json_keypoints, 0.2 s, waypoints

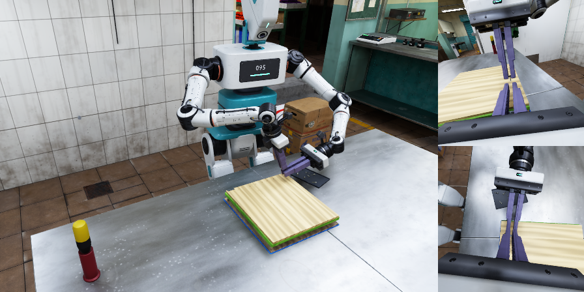R 484 -57 873, 0 37 -93, 100 0 0, 6. L 486 -41 837, 1 -95 -31, -100 -1 0, 10. Base. Camera 1407 -735 1555, -81 35 -47, 39 92 2
{"right": {"points": [484.5, -102.0, 984.6, 471.0, -57.3, 873.3, 497.3, -57.3, 873.2]}, "left": {"points": [484.8, 73.1, 874.5, 470.6, -41.0, 837.3, 500.5, -40.9, 837.4]}, "base": [0.0, 0.0, 0.000]}

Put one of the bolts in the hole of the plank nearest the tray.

{"right": {"points": [483.1, -101.5, 994.1, 471.3, -56.6, 882.7, 497.2, -57.6, 882.6]}, "left": {"points": [485.1, 89.4, 879.1, 470.4, -24.7, 841.9, 500.4, -24.7, 842.0]}}
